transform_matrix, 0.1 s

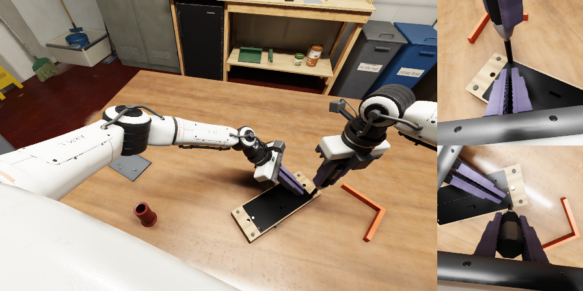R 502 -137 141, 1 -1 -100, 51 -86 1, 30. L 508 -95 44, 0 -79 -61, -100 0 0, 7. Base. Head 23 50. Camera 140 30 612, 59 25 -77, 39 -92 0
right matrix: 0.862 0.507 0.007 0.502 0.507 -0.862 -0.008 -0.137 0.002 0.010 -1.000 0.141; gripper: 0.030
left matrix: -0.002 -1.000 0.005 0.508 -0.609 -0.003 -0.793 -0.095 0.793 -0.004 -0.609 0.044; gripper: 0.007
base: 0.000 0.000 0.000
head: 0.397 0.874

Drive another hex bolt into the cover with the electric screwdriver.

right matrix: 0.862 0.507 -0.002 0.501 0.507 -0.862 -0.001 -0.136 -0.002 0.000 -1.000 0.133; gripper: 0.020
left matrix: 0.001 -1.000 0.002 0.507 -0.612 -0.002 -0.791 -0.094 0.791 -0.001 -0.612 0.042; gripper: 0.009
head: 0.396 0.874
